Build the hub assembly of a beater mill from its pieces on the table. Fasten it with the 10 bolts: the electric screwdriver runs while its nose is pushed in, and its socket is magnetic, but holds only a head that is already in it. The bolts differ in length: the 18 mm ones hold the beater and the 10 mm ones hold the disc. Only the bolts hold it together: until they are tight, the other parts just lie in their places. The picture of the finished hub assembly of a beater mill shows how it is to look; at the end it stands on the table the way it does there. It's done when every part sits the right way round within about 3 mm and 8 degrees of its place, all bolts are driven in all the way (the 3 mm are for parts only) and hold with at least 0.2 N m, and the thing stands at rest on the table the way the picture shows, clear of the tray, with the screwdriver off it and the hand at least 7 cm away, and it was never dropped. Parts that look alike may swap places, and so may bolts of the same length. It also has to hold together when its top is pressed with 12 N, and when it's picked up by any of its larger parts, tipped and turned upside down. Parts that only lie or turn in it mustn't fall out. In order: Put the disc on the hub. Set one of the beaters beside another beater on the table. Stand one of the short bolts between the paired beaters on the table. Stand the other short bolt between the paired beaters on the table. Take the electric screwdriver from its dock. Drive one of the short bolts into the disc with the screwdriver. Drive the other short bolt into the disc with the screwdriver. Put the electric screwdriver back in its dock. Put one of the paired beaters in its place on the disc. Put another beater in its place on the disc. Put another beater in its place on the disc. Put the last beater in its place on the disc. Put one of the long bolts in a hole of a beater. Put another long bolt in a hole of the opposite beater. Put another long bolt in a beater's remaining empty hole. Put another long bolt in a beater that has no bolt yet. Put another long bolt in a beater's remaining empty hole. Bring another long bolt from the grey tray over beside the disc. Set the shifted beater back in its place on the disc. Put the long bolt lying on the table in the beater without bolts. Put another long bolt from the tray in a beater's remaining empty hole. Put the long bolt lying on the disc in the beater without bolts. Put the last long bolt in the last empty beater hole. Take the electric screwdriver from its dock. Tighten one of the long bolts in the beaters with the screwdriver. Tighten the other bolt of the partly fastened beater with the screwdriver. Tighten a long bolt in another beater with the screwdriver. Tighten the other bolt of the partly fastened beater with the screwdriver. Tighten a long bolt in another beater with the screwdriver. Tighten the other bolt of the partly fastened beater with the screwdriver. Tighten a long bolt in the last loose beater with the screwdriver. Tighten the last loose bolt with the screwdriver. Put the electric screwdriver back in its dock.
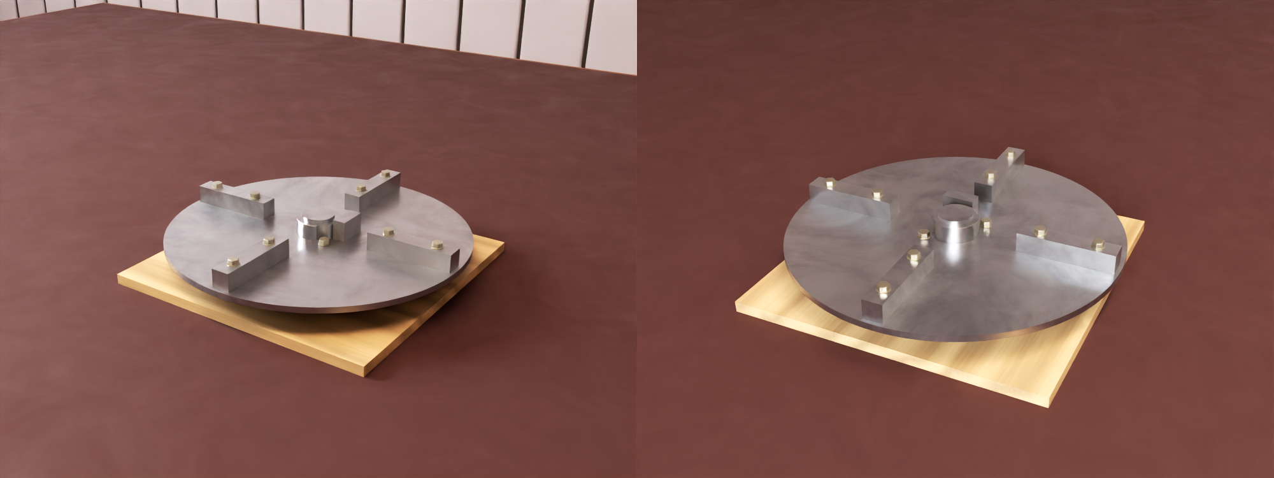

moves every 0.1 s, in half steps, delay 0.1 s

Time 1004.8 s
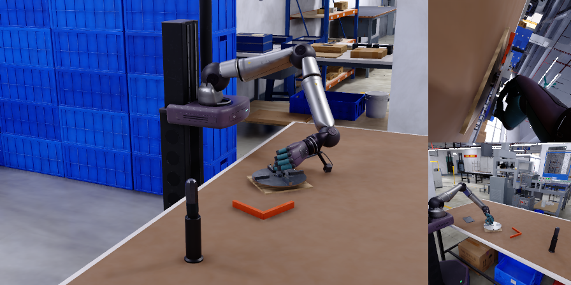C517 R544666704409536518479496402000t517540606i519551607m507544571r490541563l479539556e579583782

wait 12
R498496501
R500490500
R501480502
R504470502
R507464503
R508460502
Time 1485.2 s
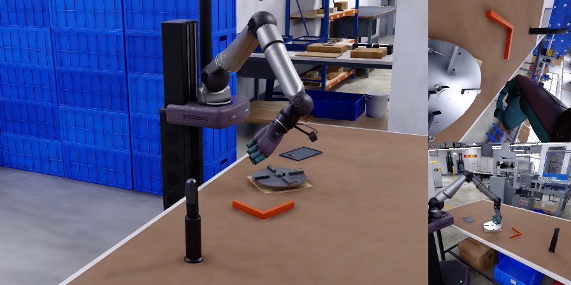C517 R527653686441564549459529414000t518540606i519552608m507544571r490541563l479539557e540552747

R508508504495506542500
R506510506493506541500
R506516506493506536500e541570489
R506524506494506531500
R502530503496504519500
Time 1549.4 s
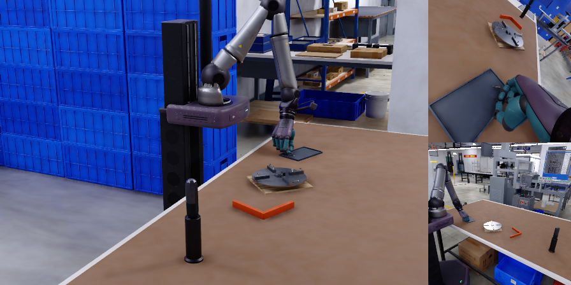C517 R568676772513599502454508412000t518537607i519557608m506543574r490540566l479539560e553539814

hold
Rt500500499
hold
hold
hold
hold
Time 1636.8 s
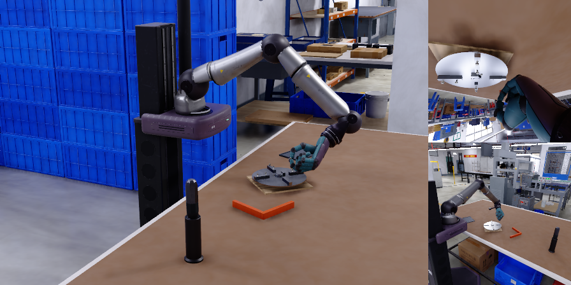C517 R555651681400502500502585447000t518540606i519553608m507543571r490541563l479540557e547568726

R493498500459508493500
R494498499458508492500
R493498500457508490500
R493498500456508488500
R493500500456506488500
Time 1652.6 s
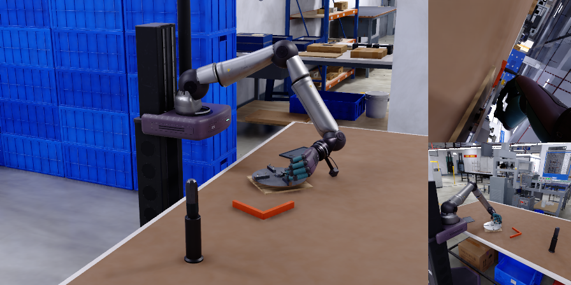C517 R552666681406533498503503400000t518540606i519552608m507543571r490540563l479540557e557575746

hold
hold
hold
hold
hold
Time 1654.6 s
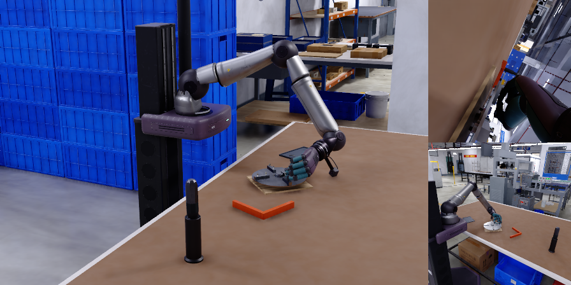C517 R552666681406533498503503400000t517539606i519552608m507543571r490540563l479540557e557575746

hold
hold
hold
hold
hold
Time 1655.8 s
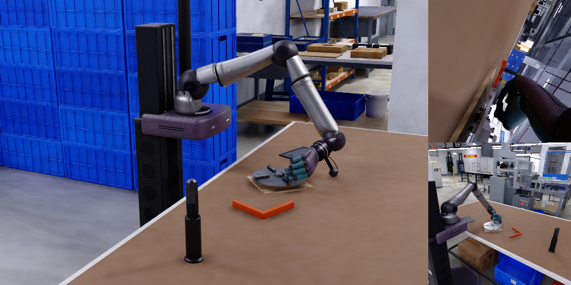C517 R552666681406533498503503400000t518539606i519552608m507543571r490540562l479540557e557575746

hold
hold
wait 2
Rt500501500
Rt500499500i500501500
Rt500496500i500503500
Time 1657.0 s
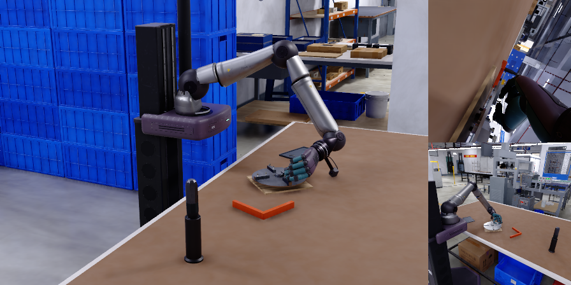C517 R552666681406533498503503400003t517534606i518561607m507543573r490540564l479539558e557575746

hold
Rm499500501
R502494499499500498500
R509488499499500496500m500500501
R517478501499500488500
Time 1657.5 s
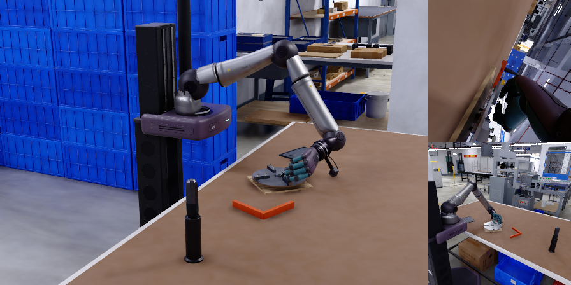C517 R552666681406534498503502400003t517533606i518561607m506543574r490540566l479539559e557575746

R522470500501500480500
R520462501502500470500
R514460500501500466500
R508466502502500470500
R506476501500500478500
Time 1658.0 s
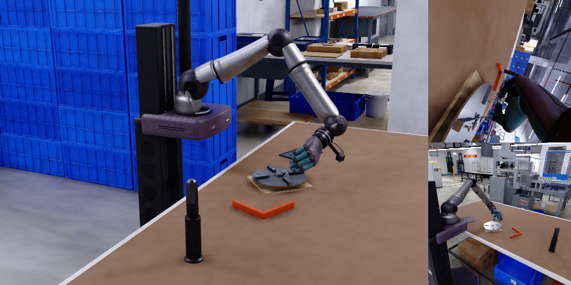C517 R557659681414550498504502400003t517533606i518561607m506543574r490540566l479539559e553565747

R503486501501500487500
hold
hold
hold
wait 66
R500492507499500498500
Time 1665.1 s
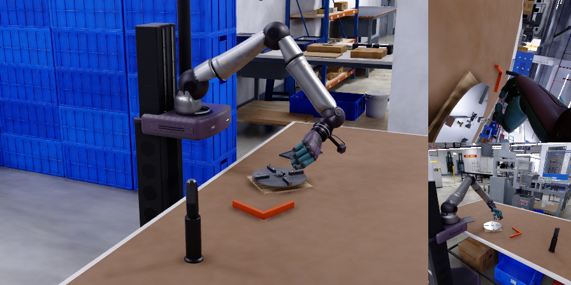C517 R557657682418557498504502400003t517533606i518561607m506543574r490540566l479539559e550559748

R501484519498502494500
R504478545497502485500t500503499i500498499m500500499
R506476573497504473500t501506497i501494497m500500497r500500497l500501498e468444536
R507480594495504465500t501510495i502491496l501500497
R506488606495504460500t501511495i502490496m500500497r500500497l501500497
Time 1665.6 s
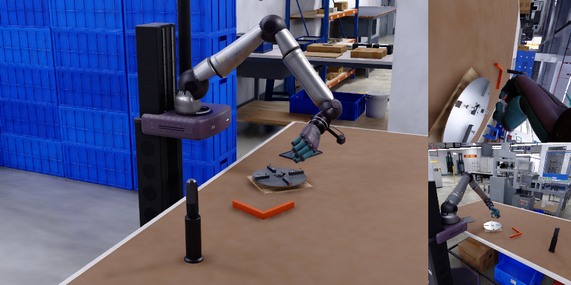C517 R559654691424565498503500400000t518537604i519557605m507543572r490541564l479539558e547554752

R505498612494504458500t501507497i501494498m500500497r500500497l501500498
R504504618495506457500t500504499i500496499m500500497r500500497l500500498
R505508615495506457500t499494503i498505504m500500504r500499503l500500502
R504512613495506457500t499495503r500499503l500499503
R503514609494504458500i499504502
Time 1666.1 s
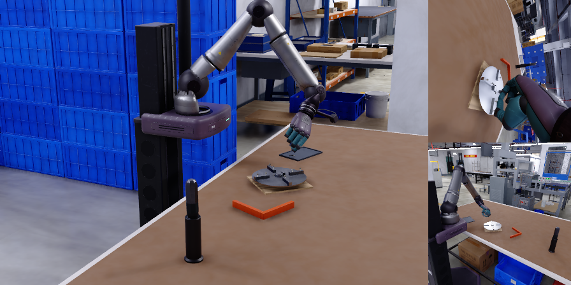C517 R562655716449586497499495400000t518540605i519555607m507543572r490540563l479539556e537541765

R500516608494504458500r500500502l500500502e462476552
R501520610495506457500
R502522614495506457500
R504528613495506457500r500501501
R503532609494504458500
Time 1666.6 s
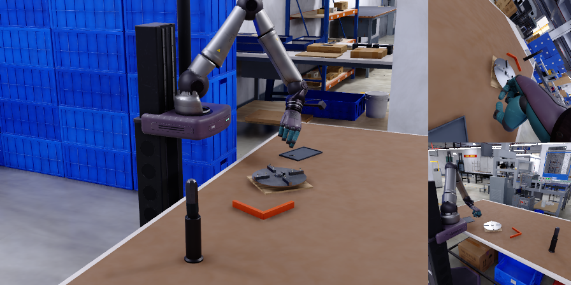C517 R564660741479598493493492401000t517537606i518558608m507543574r490540566l479539559e529536778

R504536596494504463500
R505534583497504466500
R502530564498504475500
R501526548499502481500
R500524532499502488500
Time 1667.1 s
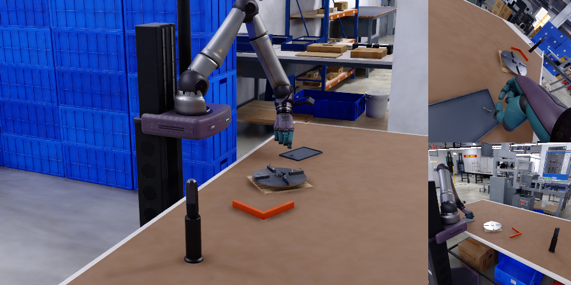C517 R566668760505599490488490401000t517537606i518558608m507543574r490540566l479539559e526540794

R501524523500500493500
R500520514
R498514508
R498506504
hold
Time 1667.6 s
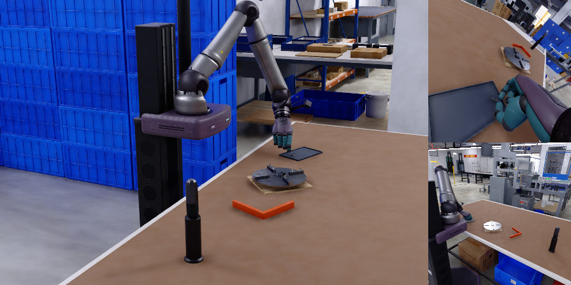C517 R567673764509599490487491401000t517537606i518558608m507543574r490540566l479539559e527544800

hold
R499498498
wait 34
R501500497
R502504492
R504508488499498498500
R504512485
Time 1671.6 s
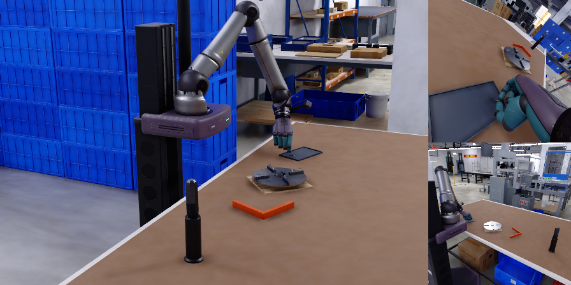C517 R567673764509599490487491401000t517537606i518558608m507543574r490540566l479539559e528544800

R506512487
R503512491500498500500
R499510496
hold
R497504499
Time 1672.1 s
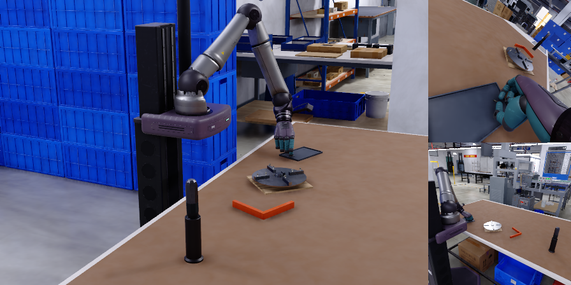C517 R568676762509599489489490401000t517537606i518558608m507543574r490540566l479539559e530547801

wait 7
Rt501500500
hold
hold
hold
hold
hold
hold
Rt499500500
R499498498
R498496501t500504500i501495500
Rt500504500
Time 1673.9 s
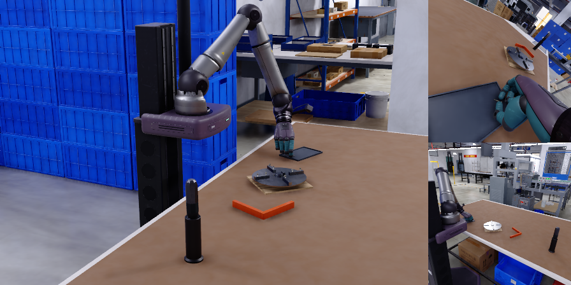C517 R568676762509599489489490401000t517537606i518558608m507543574r490540566l479539559e530547801

Rt500504500
Rt500504500i500497500
Rt500500499i500499499m500500499r500500499
Rm500500498r500500498l500501499
Rm500500497r500500497l500501498
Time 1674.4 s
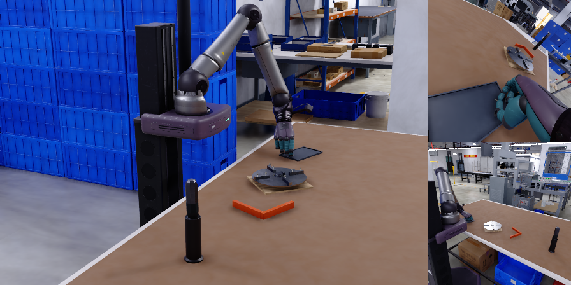C517 R568676762509599489489490401000t517540607i519554608m507543574r490540566l479539559e530547801

Rt500501499i500498499
R499498498t500501500
R499496498l500500499
R499494498m500500499
R497492499
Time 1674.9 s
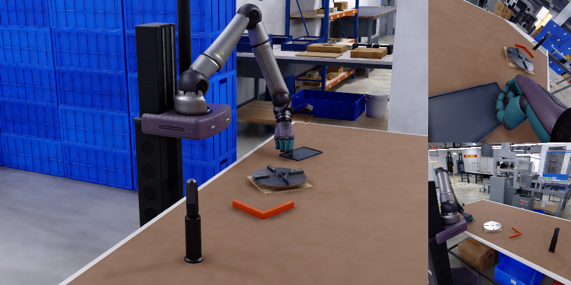C517 R568676762509599489489490401000t517540606i519553608m507543571r490540563l479540557e530547801

R496488498
R496484498
R497478499r500500499e492482484
R497474499
R499474498
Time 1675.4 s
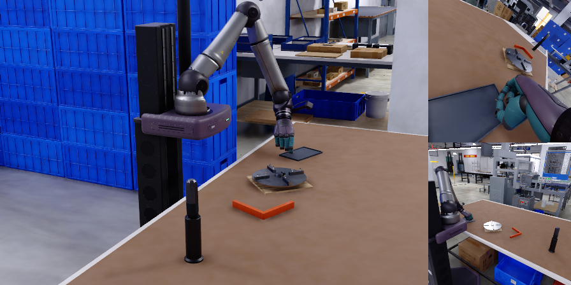C517 R568673762509599489489491401000t517540606i519553608m507543570r490540563l479540557e528544800

R498482497
hold
hold
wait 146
R498496497
R498488489499500503500
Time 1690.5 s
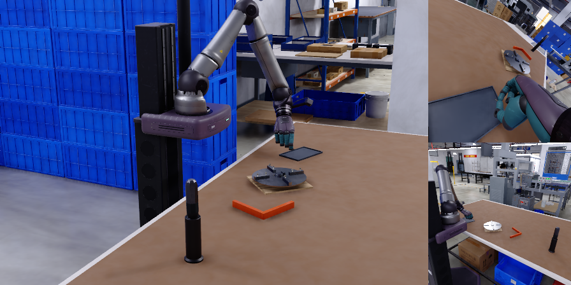C517 R568670762509599489489490401000t517540606i519553608m507543570r490540562l479540557e527542797

R498476475497500507500
R495466457493500514500
R492460438490500524500
R489460423488500532500
R488466414487502538500
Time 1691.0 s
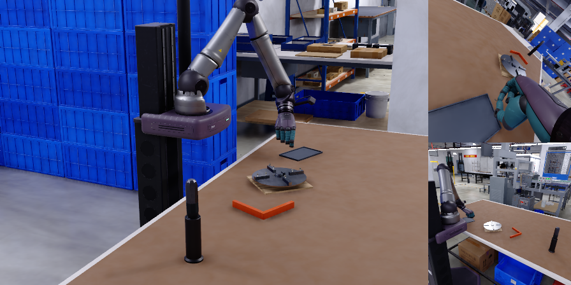C517 R567665755501599486490486402000t517540606i519553608m507543570r490540562l479540557e526539793

R490472413488502539500
R490476413491502540500
R491478412493502541500
R490480410496504541500
R488482410499504542500
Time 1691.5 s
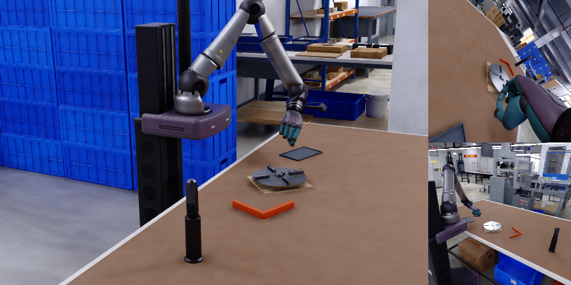C517 R564658736472593478494476403000t517540606i519553608m507543570r490540562l479540557e532541785

R486486408501504540500
R486488411503506541500
R487490412505506540500
R486490415508506538500e536532439
R486492415511506538500
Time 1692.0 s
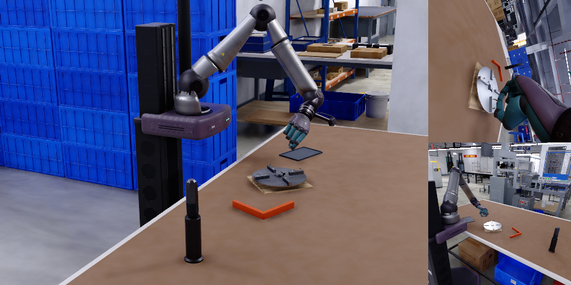C517 R561655716443580481498476403000t517540606i519553608m507543570r490540562l479540557e541547774

R488494417513508537500
R488494417515508536500
R486498418516508535500
R483500417519508535500
R483502417519508535500
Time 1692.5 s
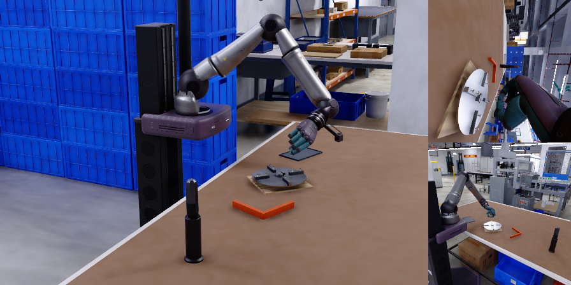C517 R558653698421561493498486401000t517540606i519553608m507543570r490540562l479540557e548555760

R486502418521508534500
R486506422522508533500
R488512431523508528500
R489520440520506523500
R490528453514504514500
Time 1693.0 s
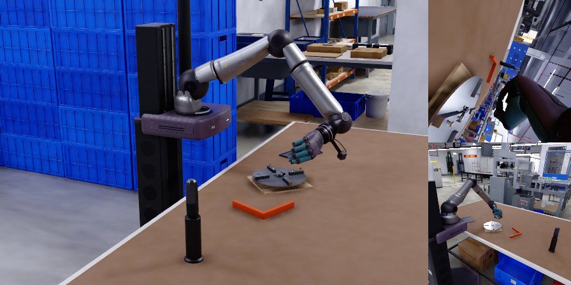C517 R554653681408539507493501400000t517540606i519553608m507543570r490540562l479540557e554567745

R492532470508502509500
R494534484
R497532495
R497528499
R497520499
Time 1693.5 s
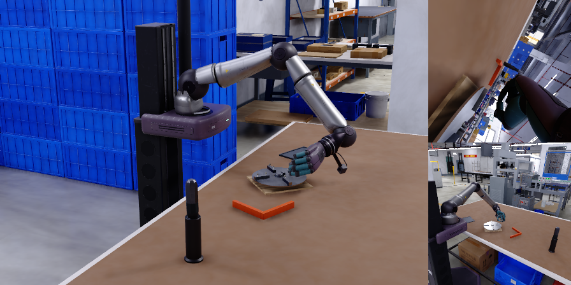C517 R553659674406531511491508401000t517540606i519553608m507543570r490540562l479540557e556577738

R497512499
hold
hold
hold
hold
hold
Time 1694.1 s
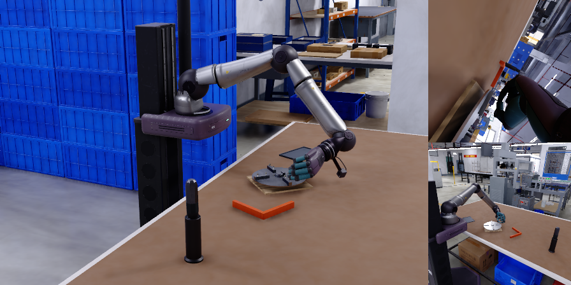C517 R553662674406531511491508401000t517540606i519553608m507543570r490540562l479540557e556579738

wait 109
R498502501
R498508501
R498510501
R498508501
R498504501
R497502499
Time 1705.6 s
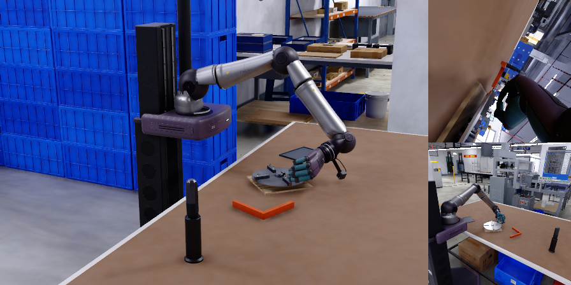C517 R553664674406531511491508401000t517540606i519553608m507543570r490540562l479540557e557580738

R499502498
hold
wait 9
R498500501
R498506501
R498510501
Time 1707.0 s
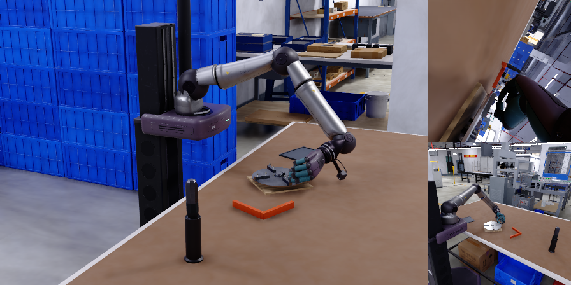C517 R553664674406531511491508401000t517540606i519553608m507543570r490540562l479540557e557580738

R500508500
R503504501
hold
hold
hold
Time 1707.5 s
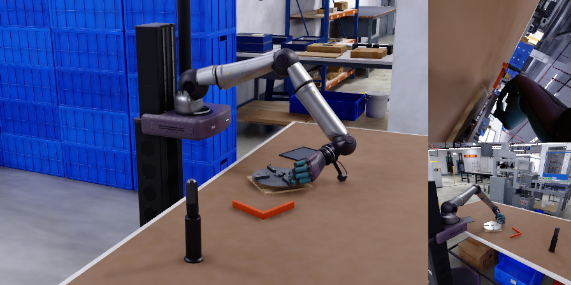C517 R554666674406531511491508401000t517540606i519553607m507543570r490540562l479540557e557582738

hold
hold
hold
hold
hold
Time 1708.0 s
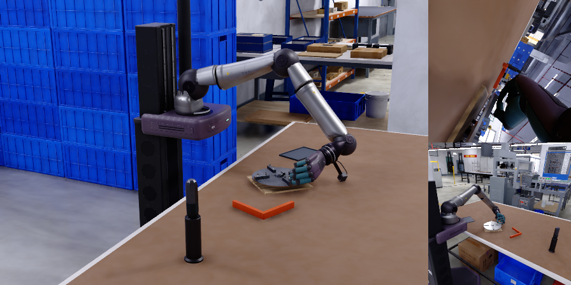C517 R554666675406531511491508401000t517540606i519553607m507543570r490540562l479540557e557582738

hold
hold
hold
hold
hold
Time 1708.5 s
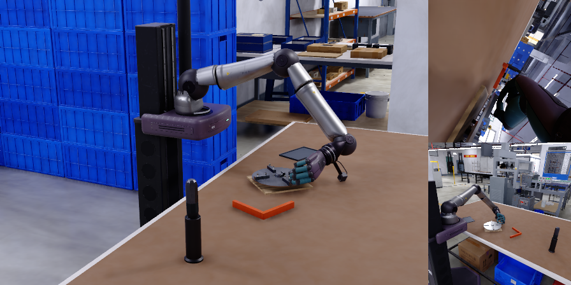C517 R554666675406531511491508401000t517540606i519553607m507543570r490540562l479540557e557582738

hold
hold
hold
hold
hold
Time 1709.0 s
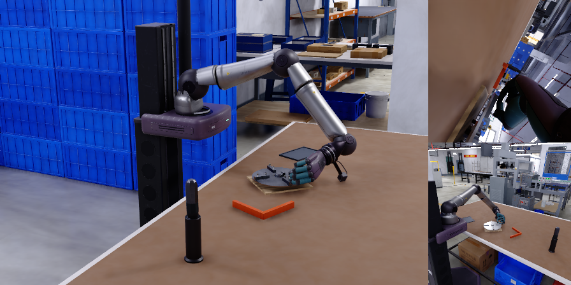C517 R554666675406531511491508401000t517540606i519553607m507543570r490540562l479540557e557582738

hold
hold
hold
hold
hold
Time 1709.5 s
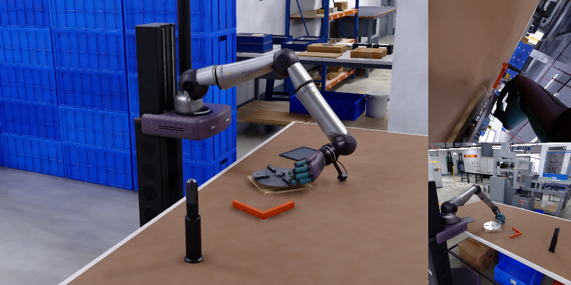C517 R554666675406531511491508401000t517540606i519553607m507543570r490540562l479540557e557582738

hold
hold
hold
hold
hold
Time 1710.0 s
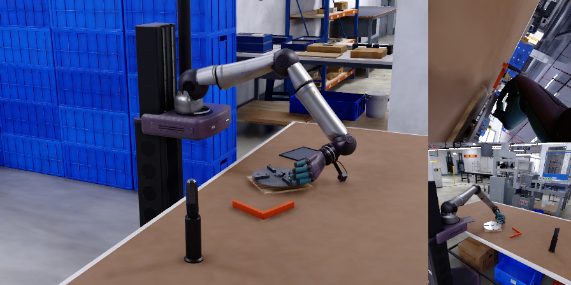C517 R554666675406531511491508401000t517540606i519553607m507543570r490540562l479540557e557582738

hold
hold
hold
hold
hold
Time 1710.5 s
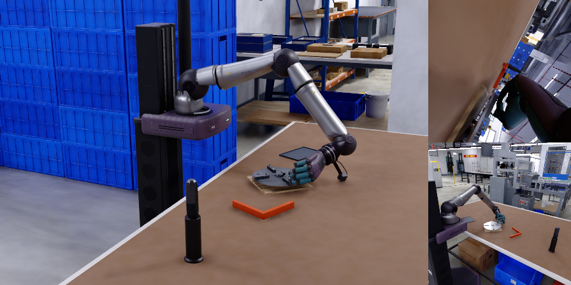C517 R554666675406531511491508401000t517540606i519553607m507543570r490540562l479540557e557582738

hold
hold
hold
hold
hold
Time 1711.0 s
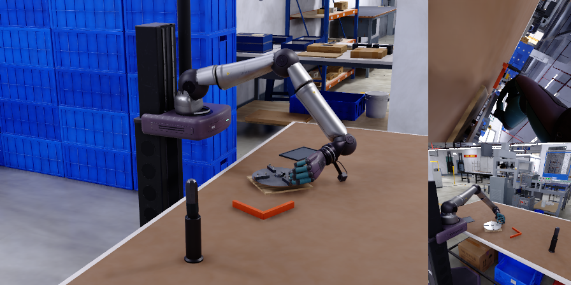C517 R554666675406531511491508401000t517540606i519553607m507543570r490540562l479540557e557582738

hold
R497500499
hold
hold
hold
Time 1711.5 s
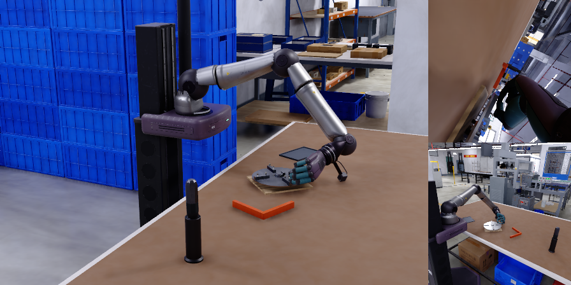C517 R554666674406531511491508401000t517540606i519552607m507543570r490540562l479540557e557582738

hold
hold
hold
hold
hold
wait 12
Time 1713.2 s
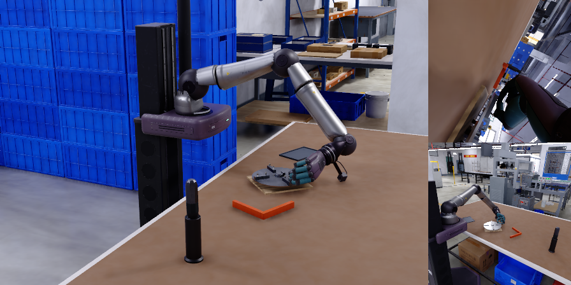C517 R554666674406531511491508401000t517540606i519552607m507543570r490540562l479540557e557582738

hold
hold
hold
hold
hold
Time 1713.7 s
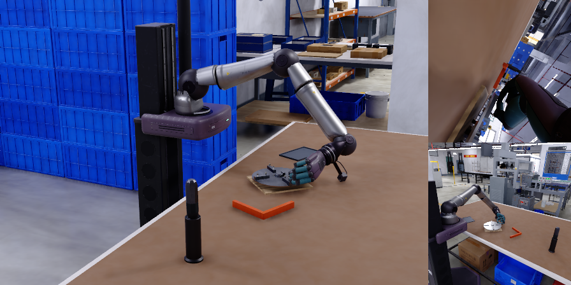C517 R554666674406531511491508401000t517540606i519552607m507543570r490540562l479540557e557582738

hold
hold
hold
hold
hold
